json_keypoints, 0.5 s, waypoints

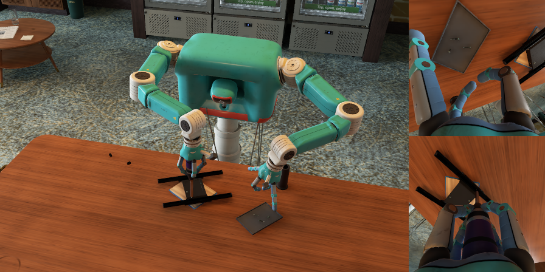R 525 -18 172, 2 -1 -100, 45 -89 2, 22, tips 0 -15 122, 18 0 122, 0 20 122, -18 0 122. L 478 230 102, 0 -28 -96, 63 -74 21, 8, tips 0 11 111, 96 0 109, 0 -11 111, -96 0 109. Base. Camera 1628 324 1156, -78 -21 -58, -27 96 1
{"right": {"points": [523.2, -16.3, 291.6, 515.7, 1.4, 171.2, 534.8, -36.4, 171.9], "thumb": [0.0, -15.4, 122.0], "index": [18.0, 0.0, 121.8], "middle": [0.0, 20.4, 121.9], "ring": [-18.1, 0.0, 121.8]}, "left": {"points": [478.3, 263.8, 216.9, 486.9, 220.0, 104.6, 469.0, 241.0, 98.6], "thumb": [0.0, 10.8, 111.4], "index": [96.0, 0.0, 108.7], "middle": [0.0, -10.9, 111.1], "ring": [-95.8, 0.0, 108.8]}, "base": [0.0, 0.0, 0.000]}

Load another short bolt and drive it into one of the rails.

{"right": {"points": [523.0, -16.1, 292.8, 518.9, -5.2, 172.6, 531.2, -29.5, 173.1], "thumb": [0.5, 3.1, 110.6], "index": [-19.9, 8.0, 86.8], "middle": [1.0, -20.4, 82.5], "ring": [15.9, 9.0, 95.9]}, "left": {"points": [492.8, 266.6, 217.6, 506.8, 241.6, 100.1, 478.4, 250.9, 98.5], "thumb": [0.0, 12.7, 111.5], "index": [96.6, 0.0, 108.8], "middle": [0.0, -11.7, 111.1], "ring": [-95.8, 0.0, 108.9]}, "base": [0.1, 0.0, 0.000]}
